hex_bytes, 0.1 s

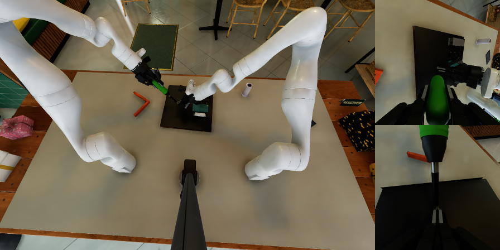R -38 749 523, -64 75 15, 23 1 97, 2. L -158 616 549, 57 82 -9, 82 -57 -6, 31. Camera 805, 0 89 45, 100 0 0

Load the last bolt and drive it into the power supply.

81D7FC7F7800800800FFF800800800800800800BEE
